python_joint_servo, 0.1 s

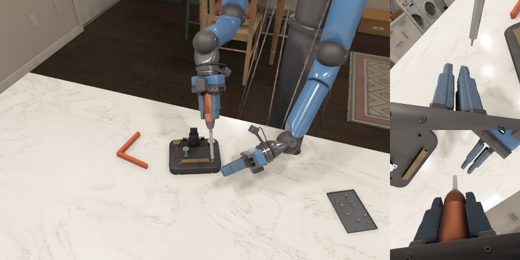R joints -28 8 97 15 -75 14, 509 78 991, 33 46 -83, -31 88 36, 32. L joints 12 -1 56 118 -37 6, 545 193 854, 91 -35 -23, -41 -64 -65, 10. Torso joints 816. Base. Camera 1082 658 1674, -49 -55 -68, -75 66 0
right.servo_j([-0.493, 0.144, 1.698, 0.261, -1.303, 0.243])
right.gripper.move(0.032)
left.servo_j([0.213, -0.022, 0.981, 2.065, -0.650, 0.096])
left.gripper.move(0.010)
torso.move(0.816)
base.move(0.000, 0.000, 0.000)

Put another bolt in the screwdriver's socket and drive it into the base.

right.servo_j([-0.455, 0.199, 1.673, 0.204, -1.481, 0.227])
right.gripper.move(0.000)
left.servo_j([0.329, -0.086, 1.125, 1.696, -0.641, 0.215])
left.gripper.move(0.013)
